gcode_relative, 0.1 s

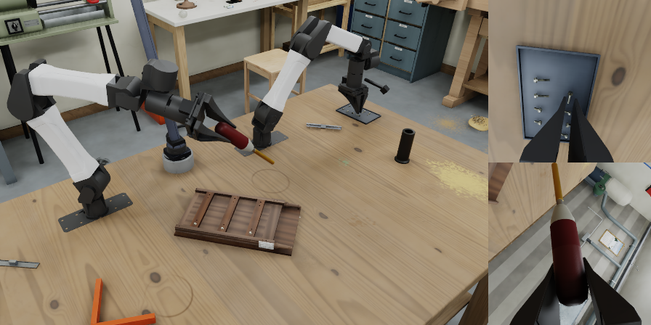R 323 -8 279, 73 62 -28, -35 70 62, 35. L 138 716 28, 1 1 -100, -3 -100 -1, 11. Camera 1027 -464 782, -67 47 -58, 59 81 -2

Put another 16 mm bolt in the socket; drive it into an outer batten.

T1 G91 G1 X0.0 Y0.0 Z0.0 A0.0 B0.0 C0.0 S30.2
T2 G91 G1 X-0.1 Y0.0 Z-0.6
